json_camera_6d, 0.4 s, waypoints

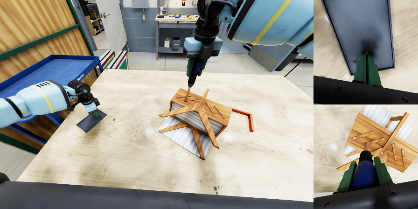R 151 -129 424, 0 67 75, 99 -9 8, 34. L -373 63 659, 0 67 74, -55 -62 56, 2. Base. Head 3 48. Camera 546, 0 -67 -74
{"right": {"position": [0.151, -0.129, 0.424], "rotation": [-0.117, -0.741, 0.661, 0.993, -0.087, 0.079], "gripper": 0.034}, "left": {"position": [-0.373, 0.063, 0.659], "rotation": [-0.837, 0.407, -0.365, -0.547, -0.619, 0.564], "gripper": 0.002}, "base": [0.000, 0.000, 0.000], "head": [0.055, 0.835]}

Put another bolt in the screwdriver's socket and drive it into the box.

{"right": {"position": [0.152, -0.125, 0.428], "rotation": [-0.118, -0.737, 0.666, 0.993, -0.090, 0.077], "gripper": 0.024}, "left": {"position": [-0.373, 0.063, 0.660], "rotation": [-0.837, 0.407, -0.366, -0.547, -0.619, 0.564], "gripper": 0.000}, "base": [0.000, 0.000, 0.000], "head": [0.055, 0.835]}
